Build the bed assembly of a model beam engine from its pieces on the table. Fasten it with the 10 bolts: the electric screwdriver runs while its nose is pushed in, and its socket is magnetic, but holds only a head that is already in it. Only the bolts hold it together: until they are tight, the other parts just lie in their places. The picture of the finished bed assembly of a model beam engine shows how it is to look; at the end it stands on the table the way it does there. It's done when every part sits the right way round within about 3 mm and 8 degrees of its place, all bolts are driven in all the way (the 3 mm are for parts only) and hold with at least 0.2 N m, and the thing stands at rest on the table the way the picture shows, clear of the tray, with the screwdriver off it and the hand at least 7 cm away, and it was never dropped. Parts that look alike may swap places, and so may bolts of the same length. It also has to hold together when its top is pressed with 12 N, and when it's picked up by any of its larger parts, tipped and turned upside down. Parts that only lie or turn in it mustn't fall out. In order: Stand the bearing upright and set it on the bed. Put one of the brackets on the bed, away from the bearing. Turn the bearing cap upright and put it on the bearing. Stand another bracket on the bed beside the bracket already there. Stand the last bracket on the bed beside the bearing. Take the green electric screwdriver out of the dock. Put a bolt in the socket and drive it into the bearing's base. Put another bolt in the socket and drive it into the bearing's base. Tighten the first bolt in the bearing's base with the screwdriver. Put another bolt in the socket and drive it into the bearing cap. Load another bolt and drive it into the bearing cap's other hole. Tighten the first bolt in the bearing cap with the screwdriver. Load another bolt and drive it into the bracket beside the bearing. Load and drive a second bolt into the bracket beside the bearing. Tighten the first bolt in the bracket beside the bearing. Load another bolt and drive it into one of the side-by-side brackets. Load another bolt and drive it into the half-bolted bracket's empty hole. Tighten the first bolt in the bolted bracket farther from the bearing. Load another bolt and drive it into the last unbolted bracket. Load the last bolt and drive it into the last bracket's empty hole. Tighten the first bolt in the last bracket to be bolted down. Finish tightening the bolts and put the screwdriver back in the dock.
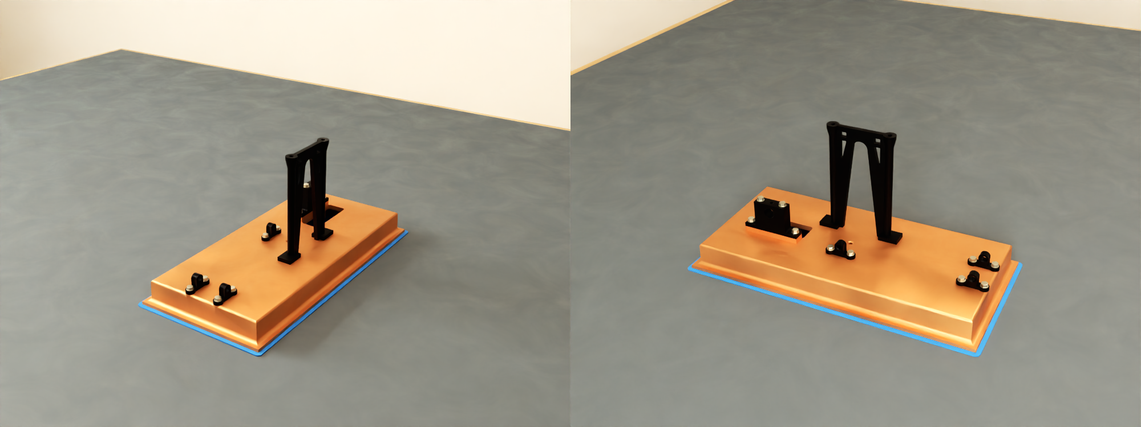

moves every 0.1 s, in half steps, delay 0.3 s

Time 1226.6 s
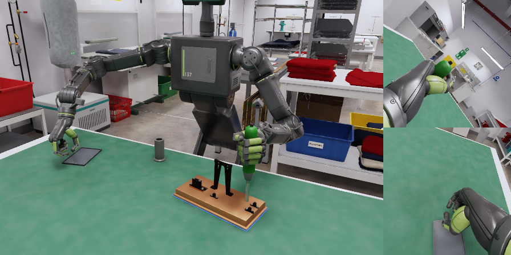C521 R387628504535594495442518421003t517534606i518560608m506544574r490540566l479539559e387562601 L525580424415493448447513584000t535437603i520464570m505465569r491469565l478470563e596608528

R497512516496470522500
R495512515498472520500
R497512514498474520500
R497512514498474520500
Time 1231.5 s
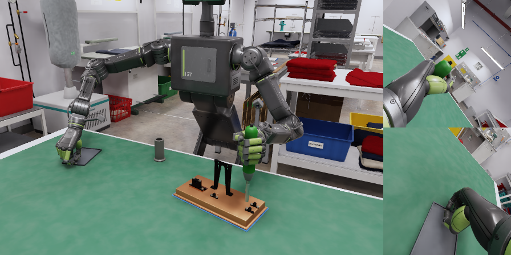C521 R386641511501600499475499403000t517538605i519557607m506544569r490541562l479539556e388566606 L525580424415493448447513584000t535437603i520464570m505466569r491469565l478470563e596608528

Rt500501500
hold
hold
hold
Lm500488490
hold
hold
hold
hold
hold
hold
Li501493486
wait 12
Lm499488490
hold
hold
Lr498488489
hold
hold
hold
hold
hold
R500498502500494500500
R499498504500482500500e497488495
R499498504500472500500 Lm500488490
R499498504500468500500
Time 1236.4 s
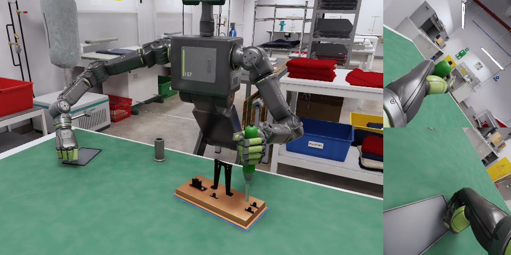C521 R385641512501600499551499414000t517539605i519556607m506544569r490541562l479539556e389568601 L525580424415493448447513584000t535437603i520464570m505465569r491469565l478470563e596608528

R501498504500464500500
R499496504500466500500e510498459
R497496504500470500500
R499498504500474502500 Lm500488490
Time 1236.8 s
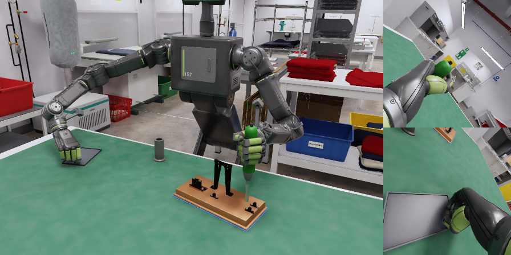C521 R385641513501600499575499434000t517539605i519556607m506544569r490541562l479539556e391571592 L525580424415493448447513584000t535437603i520464570m506466569r491469565l478470563e596608528

R502500502500482502500
hold
hold
Rt500498501i500502501m500500502r500500502l500500501
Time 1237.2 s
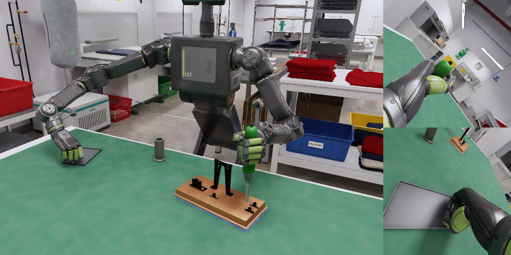C521 R385641513501600499586499449000t517539605i519556607m506544569r490541562l479539556e393570587 L525580423415493448447513584000t535437603i520464570m506465569r491469565l478470563e596608528

Rt500496501i499504501l500500502
Rt500495501m500501503
Rm500500502r500500502l500500502
Ri500501500m500500502r500500502 Lm499488490
R502492502m500500502
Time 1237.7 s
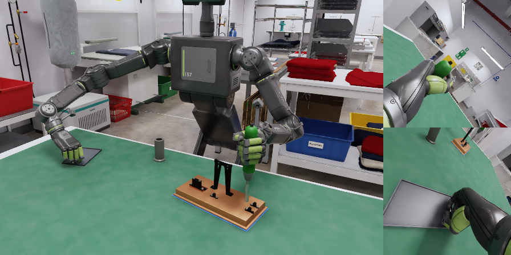C521 R385641513500600499587499451001t517536606i518559608m506544571r490541564l478539558e393570586 L525580424415493448447513584000t535437603i520464570m506465569r491469565l478470563e596608528

R501484504m500500502r500499501
R498478502
R495474495
R494476491
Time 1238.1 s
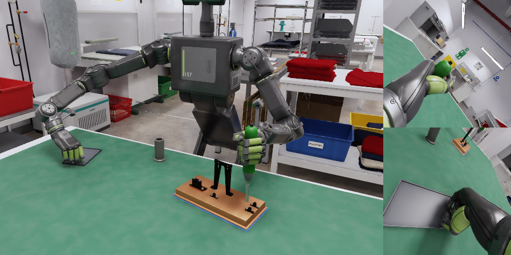C521 R385640513500600500587499450003t517534606i518560608m506544573r490541565l478539559e393570586 L525580423415493448447513584000t535437603i520464570m505465569r491469565l478470563e596608528

R496484491 Ll500491484
R499490496
Li501492486
hold
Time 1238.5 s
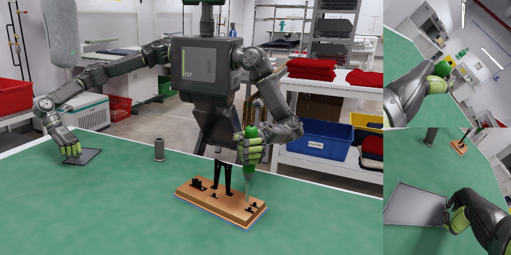C521 R384636512501600499587499450003t517534606i518560608m506544574r490540566l478539559e393568585 L525580424415493448447513584000t535437603i520464570m505465569r491469565l478470563e596608528

R500498502
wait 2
Lm500488490
Ll501490485
hold
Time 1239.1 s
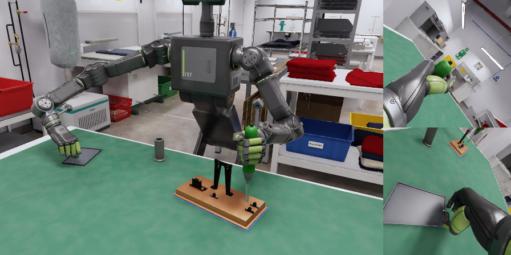C521 R383635511500600499587499450003t517534606i518560608m506544574r490540566l478539559e393568584 L525580424415493448447513584000t535437603i520464570m506465569r491469565l479470563e596608528

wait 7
Ll500490485
hold
hold
hold
Lm500489489
hold
hold
hold
hold
hold
hold
Lr498488489
Lm499488490
hold
hold
hold
Lm500488490
hold
Li500492486
Ll499491486
R502498502500504500500
R502498502500514500500
R499498504500524500500
R501498504500530500500 Li501492486
R503496505500534500500 Ll501490485
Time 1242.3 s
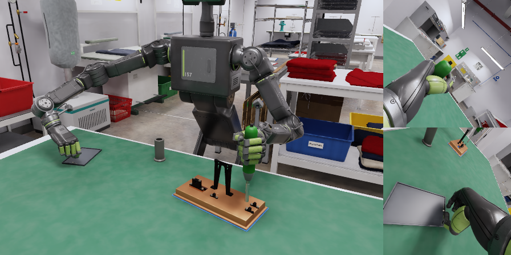C521 R383635511500600499586499449003t517534606i518560608m506544574r490540566l478539559e393568585 L525580423415493448447513584000t535437603i519464570m505465569r491469565l478470563e596608528

R504496503500536500500e487490538 Lr499487489
R503498505500536500500
R503498505498536498500
R501498504498536500500
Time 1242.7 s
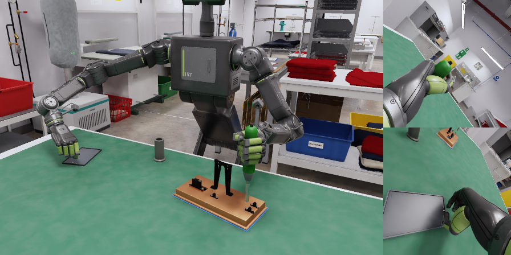C521 R384635512500600500573500432003t517534606i518560608m506544574r490540566l478539559e390568593 L525580424415493448447513584000t535437603i520464570m505465569r491469565l478470563e596608528

R501498504500536500500
R501498504500534500500
R501498504500534500500
R501498504500536500500
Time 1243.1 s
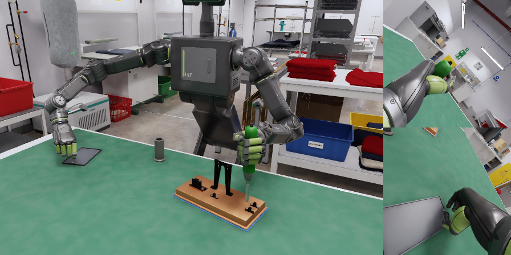C521 R384635512501600500552499414003t517534606i518560608m506544574r490540566l478539559e388566601 L525580424415493448447513584000t535437603i520464570m505465569r491469565l478470563e597608527

R501498504500536500500e496480513
R501496504500536500500
R502496502500536500500
R503500505500536500500
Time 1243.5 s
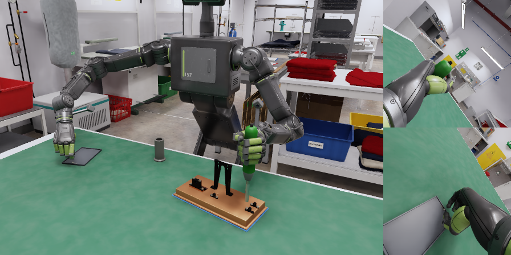C521 R384636513501600500527500404003t517534606i518560608m506544574r490540566l478539559e387563606 L525580424415493448447513584000t535437603i520464570m505465569r491469565l478470563e596608527

R503498505500536500500
R503496505500536500500
R503498505500536500500
R501498504500536500500
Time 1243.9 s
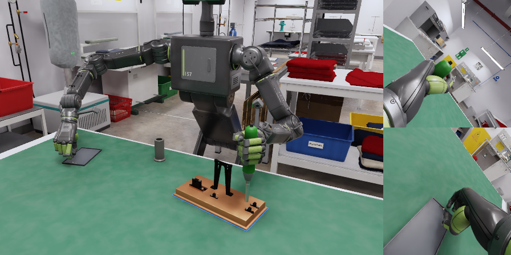C521 R384636514501600500496500400003t517534606i518560608m506544574r490540566l478539559e386560609 L525580424415493448447513584000t535437603i520464570m505465569r491469565l478470563e596608528

R501498504500536500500
R502498502500536500500
R504498503500536500500
R504498503500536500500 Li501493486
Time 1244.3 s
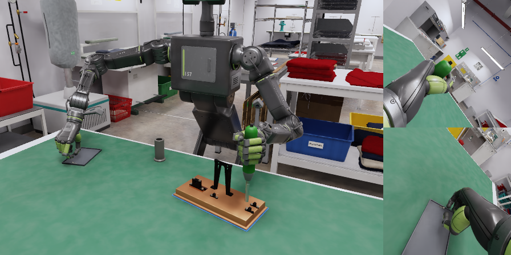C521 R384635514501600500470500405003t517534606i518560608m506544574r490540566l478539559e386561609 L525580424415493448447513584000t535437603i520464570m505465569r491469565l478470563e596608528

R503498505500536500500e501506486
R501498504500536500500
R501496504500536500500
R503498505500534500500
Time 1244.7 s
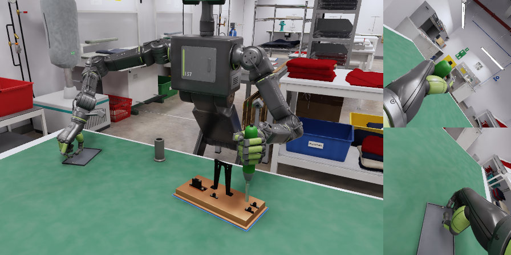C521 R385636514501600500448500415003t517534606i518560608m506544574r490540566l478539559e387563608 L525580424415493448447513584000t535437603i520464570m505465569r491469565l478470563e596608528

R501498504500534500500
R501498504500536500500
R501498504502536500500
R501498504502536500500
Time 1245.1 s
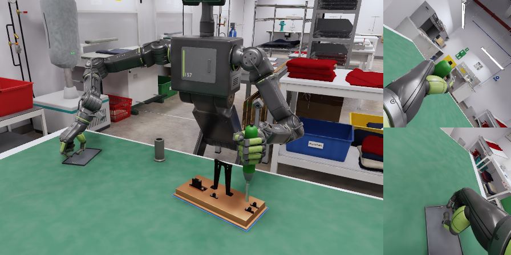C521 R385635515501600499427500432003t517534606i518560608m506544574r490540566l478539559e387565605 L525580424415493448447513584000t535437603i520464570m505465569r491469565l478470563e597608527

R504498503500536502500
R504500503500534502500
R501498504500534500500e509506471
R501498504500536498500
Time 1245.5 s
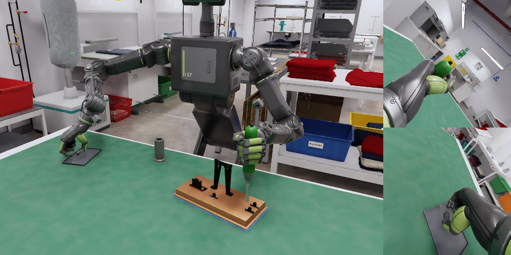C521 R385635516501600499409500458003t517534606i518560608m506544574r490540566l478539559e389569599 L525580423415493448447513584000t535437603i520464570m505465569r491469565l478470563e596608527

R501498504502536500500
R501500506502536500500 Lm500489489
R501498504500534500500
R501498504500534500500
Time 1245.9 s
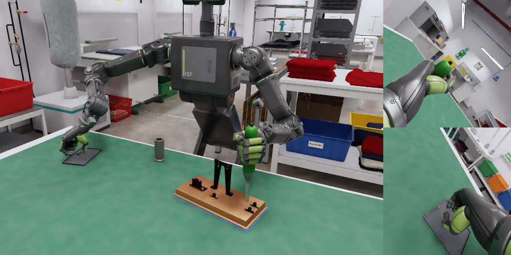C521 R385635516501600499401501484003t517534606i518560608m506544574r490540566l478539559e391571593 L525580424415493448447513584000t535437603i520464570m505465569r491469565l478470563e596608528

R501498504500536500500
R501496504500536500500
R501496504500532500500e511502474
R501498504500528500500
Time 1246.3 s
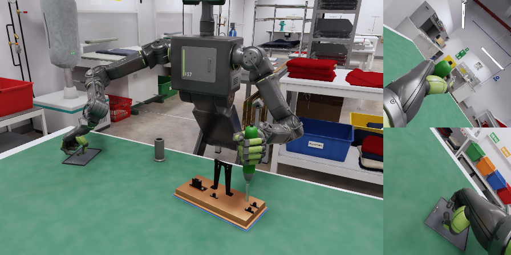C521 R386636517501600500400501508003t517534606i518560608m506544574r490540566l478539559e393573589 L525580423415493448447513584000t535437603i520464570m506466569r491469565l478470563e596608528

R501498504500524500500
R501498504502516500500
hold
hold
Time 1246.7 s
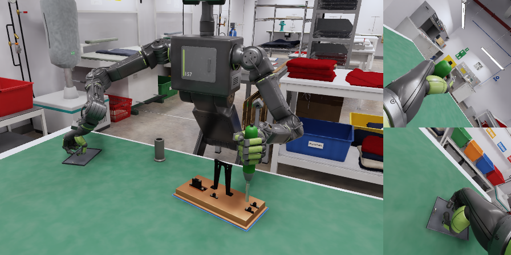C521 R386635517500600499405501533003t517534606i518560608m506544574r490540566l478539559e395574584 L525580423415493448447513584000t535437603i520464570m506466569r491469565l478470563e596607528

R500498502 Lm499488490
hold
Ll500491485
hold
Lm500488490
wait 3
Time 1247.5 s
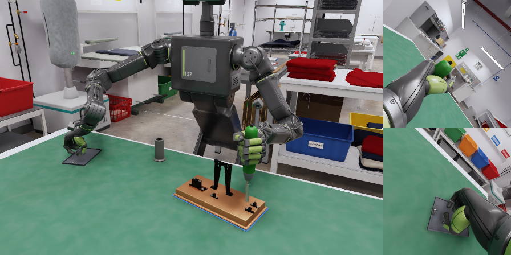C521 R386635517500600500408500539003t517534606i518560608m506544574r490540566l478539559e396575582 L525580423415493448447513584000t535437603i520464570m505465569r491469565l479470563e596608528

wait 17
Ll501490484
hold
hold
hold
hold
hold
hold
hold
hold
Ll500490485
hold
hold
Lm500489489
R500498502498502500500t500499500i500501500
R500498500498510500500
R502498498500518500500
R505498495500526500500
R505498495500534500500 Li501492486
R505498495500536500500 Lm500488490
R505498495500536500500
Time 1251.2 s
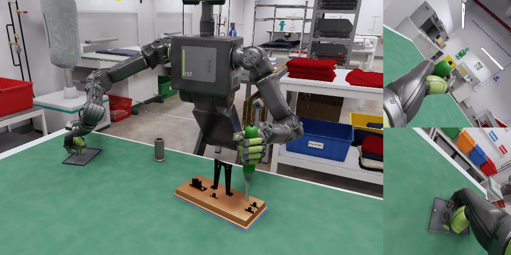C521 R386635517501600500411501546004t517533606i518561608m506544574r490540566l478539559e397575580 L525580424415493448447513584000t535437603i520464570m506466569r491469565l479470563e596608528

R505498495500536500500 Lr498488489
R505498493500536500500
R503498492500536500500e518492467
R503496494500534502500e514482466
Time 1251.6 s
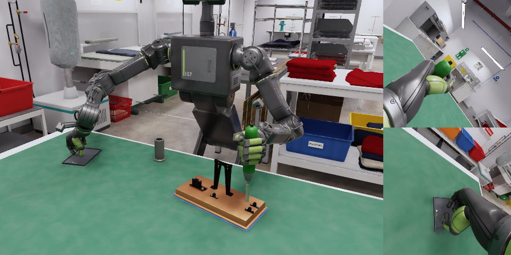C521 R387636515501600500426501568005t517533606i518561608m506544574r490540566l478539559e402577574 L525580423415493448447513584000t535437603i520464570m506465569r491469565l479470563e596608528

R505496495500534502500e516482468 Ll500491485
R505496495500536500500 Lm499488490
R505498497500534500500e520488469
R507498497500532500500
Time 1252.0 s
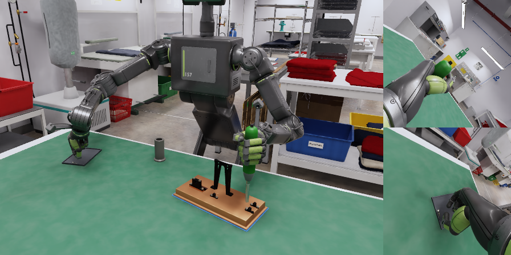C521 R388635513500600500448500585005t517533606i518561608m506544574r490540566l478539559e406576567 L526580423415493448447513584000t535437603i520464570m506465569r491469565l479470563e596608528

R505498497498526500500
R502498498498520500500
R500498500500512500500
hold
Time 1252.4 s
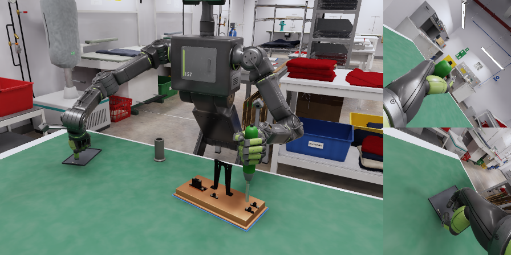C521 R389635512500600500472500596005t517533606i518561608m506544574r490540566l478539559e410573560 L526580423415493448447513584000t535437603i520464570m505465569r491469565l478470563e596608528

hold
hold
hold
Lr499487489
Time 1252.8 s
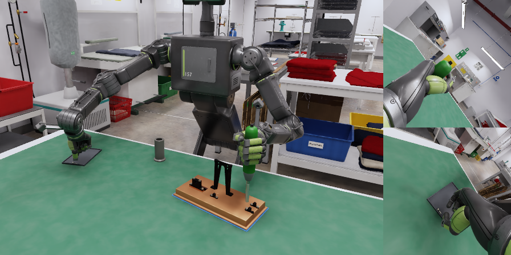C521 R390635511500600500481500598005t517533606i518561608m506544574r490540566l478539559e412573558 L526580423415493448447513584000t535437603i520464570m505465569r491469565l478470563e596608528

hold
hold
Ll500490485
Lm500488490
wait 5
R496504501
R490512500
R488516498
R490518500
R496516501 Ll501490485
